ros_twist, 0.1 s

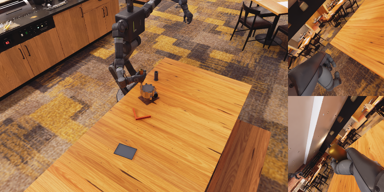R 437 -426 290, 0 100 8, 100 0 8, 0, tips 35 64 102, 20 38 68, 6 37 68, -9 33 63, -22 32 59. L 428 395 398, 0 0 -100, -94 34 0, 7, tips 18 -31 106, 18 -63 108, 6 -44 74, -10 -40 66, -21 -39 60. Base. Camera 1278 -1679 1383, -42 61 -67, 83 55 -2

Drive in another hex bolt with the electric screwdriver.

right_twist: {linear: {x: 0.005, y: -0.008, z: 0.034}, angular: {x: 0.00, y: 0.00, z: 0.00}}
right_gripper: {position: 0.000}
right_thumb: {thumb_x: 0.000, thumb_y: 0.000, thumb_z: 0.000}
right_index: {index_x: 0.000, index_y: 0.000, index_z: 0.000}
right_middle: {middle_x: 0.000, middle_y: 0.000, middle_z: 0.000}
right_ring: {ring_x: 0.000, ring_y: 0.000, ring_z: 0.000}
right_little: {little_x: 0.000, little_y: 0.000, little_z: 0.000}
left_twist: {linear: {x: 0.000, y: 0.000, z: 0.000}, angular: {x: 0.00, y: 0.00, z: 0.00}}
left_gripper: {position: 0.007}
left_thumb: {thumb_x: 0.000, thumb_y: 0.000, thumb_z: 0.000}
left_index: {index_x: 0.000, index_y: 0.000, index_z: 0.000}
left_middle: {middle_x: 0.000, middle_y: 0.000, middle_z: 0.000}
left_ring: {ring_x: 0.000, ring_y: 0.000, ring_z: 0.000}
left_little: {little_x: 0.000, little_y: 0.000, little_z: 0.000}
cmd_vel: {linear: {x: 0.000, y: 0.000}, angular: {z: 0.00}}
